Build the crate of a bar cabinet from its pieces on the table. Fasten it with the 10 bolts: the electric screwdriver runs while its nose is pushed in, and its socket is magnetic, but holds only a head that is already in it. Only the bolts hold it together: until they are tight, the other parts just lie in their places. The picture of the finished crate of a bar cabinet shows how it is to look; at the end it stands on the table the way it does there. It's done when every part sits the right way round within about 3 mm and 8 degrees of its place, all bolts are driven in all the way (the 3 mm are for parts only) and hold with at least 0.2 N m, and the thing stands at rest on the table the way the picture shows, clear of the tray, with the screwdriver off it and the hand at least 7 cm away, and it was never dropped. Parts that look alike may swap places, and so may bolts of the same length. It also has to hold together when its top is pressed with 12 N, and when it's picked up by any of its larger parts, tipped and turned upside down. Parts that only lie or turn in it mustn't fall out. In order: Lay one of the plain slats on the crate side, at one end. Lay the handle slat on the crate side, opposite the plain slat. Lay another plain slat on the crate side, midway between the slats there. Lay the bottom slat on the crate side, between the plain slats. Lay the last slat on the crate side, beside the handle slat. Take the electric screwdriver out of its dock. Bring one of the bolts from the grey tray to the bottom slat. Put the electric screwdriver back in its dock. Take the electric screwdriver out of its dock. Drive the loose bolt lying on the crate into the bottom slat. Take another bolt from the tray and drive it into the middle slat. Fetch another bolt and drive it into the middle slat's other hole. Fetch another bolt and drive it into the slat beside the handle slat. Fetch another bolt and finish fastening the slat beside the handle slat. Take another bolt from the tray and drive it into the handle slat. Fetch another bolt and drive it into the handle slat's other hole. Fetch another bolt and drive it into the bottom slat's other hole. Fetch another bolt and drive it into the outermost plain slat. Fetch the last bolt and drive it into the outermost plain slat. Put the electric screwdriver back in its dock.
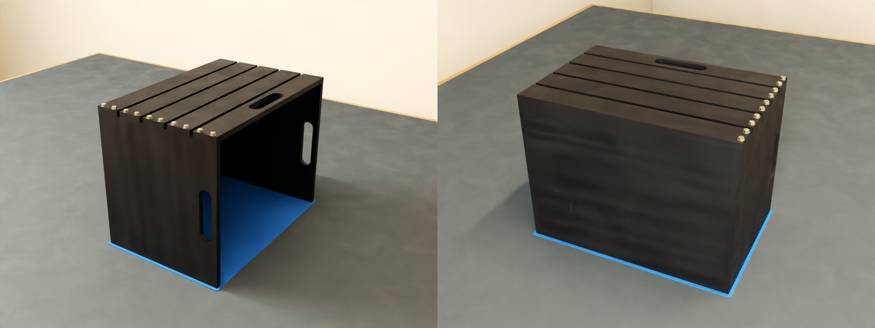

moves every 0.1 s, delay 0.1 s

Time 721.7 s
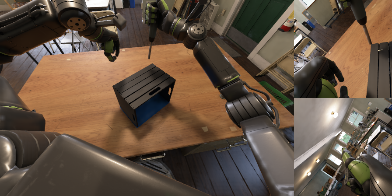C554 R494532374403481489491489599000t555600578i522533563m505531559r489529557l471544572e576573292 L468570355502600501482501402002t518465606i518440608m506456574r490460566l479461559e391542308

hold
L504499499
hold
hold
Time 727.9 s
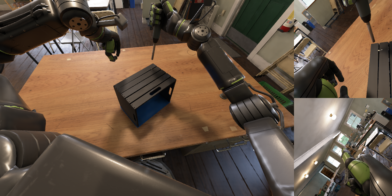C554 R500533375402481493495490599000t555600578i522533563m505531559r489529557l471544572e580574291 L468570355502600501482501402002t518465606i518440608m506456574r490460566l479461559e392542309

R551508496500511498500
R552509496500511498500
R552510496500511498500e533502477
R551510496500511499500
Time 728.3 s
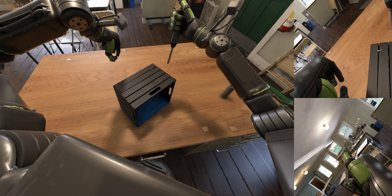C554 R520538375402483509511491599000t555600578i522533563m505531559r489529557l471544572e595576282 L468570355502600501482501402002t518465606i518440608m506456574r490460566l479461559e392542309

R550511496500511499500
R551511497500511498500
R552509498500511498500e523499477
R551509498500511498500
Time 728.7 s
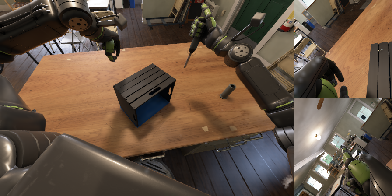C554 R542543375405485526527491596000t555600578i522533563m505531559r489529557l471544572e607578272 L468570356502600501482501402002t518465606i518440608m506456574r490460566l479461559e392542309

R552509498500512498500
R551509497499512499500
R550509496499512499500
R549511495500511498500
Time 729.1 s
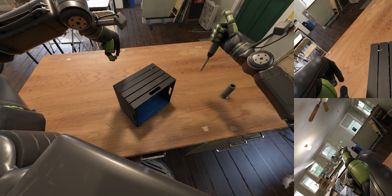C553 R565547375410487542543491590000t555600578i522533563m505531559r489529557l471544572e615577262 L468570356502600501482501402002t518465606i518440608m506456574r490460566l479461559e391542309

R551511496500511498500
R551510498499511498500
R551509499499512498500
R550509499500512499500
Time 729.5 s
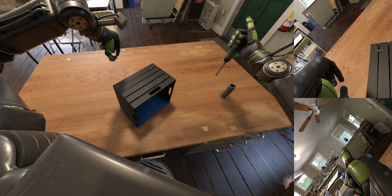C553 R586553375418489556557490581000t555600578i522533563m505531559r489529557l471544572e619580254 L468570356502600501482501402002t518465606i518440608m506456574r490460566l479461559e391542309

R550510499500512499500
R547512498499511498500
R543512498499510498500
R534515498500508499500
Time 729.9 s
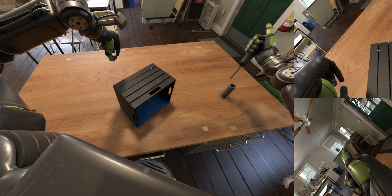C553 R608558375429491570570489570000t555600578i522533563m505531559r489529557l471544572e619583251 L468570356502600501482501402002t518465606i518440608m506456574r490460566l479461559e391542309

R521518499500506499500
R510519499e492512501
R503515499
R500509499
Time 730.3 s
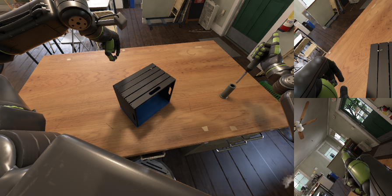C553 R618565375435492576576489564000t555600578i522533563m505531559r489529557l471544572e616589250 L468570356501600501482501402002t518465606i518440608m506456574r490460566l479461559e391542309

hold
hold
R500498499
hold
hold
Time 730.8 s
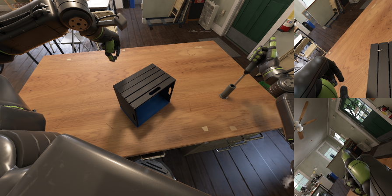C553 R619569375435492576576488564000t555600578i522533563m505531559r489529557l471544572e615591251 L468570356501600501482501402002t518465606i518440608m506456574r490460566l479461559e391542309

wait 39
R499499499499500500500
R500500501
R501500502499500501500
R500501502
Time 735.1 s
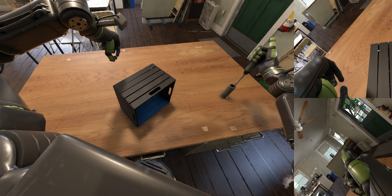C553 R619569375435492576576489564000t555600578i522533563m505531559r489529557l471544572e615591251 L468570356501600501482501402002t518465606i518440608m506456574r490460566l479461559e391542309

R500502502
R500503501
R500504500
R500504499
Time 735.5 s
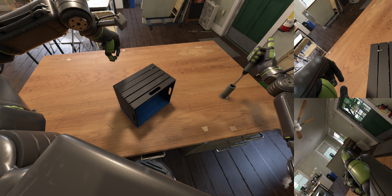C553 R620571377435491576576490564000t555600578i522533563m505531559r489529557l471544572e613592252 L468570356501600501482501402002t518465606i518440608m506456574r490460566l479461559e391542309

R500504499
R500503498
R499504498
R499504499
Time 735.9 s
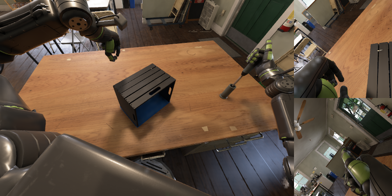C553 R620573377435491576576490564000t555600578i522533563m505531559r489529557l471544572e612593253 L468570356501600501482501402002t518465606i518440608m506456574r490460566l479461559e391542309

R500504499
R500504499
R500504499
R500503499
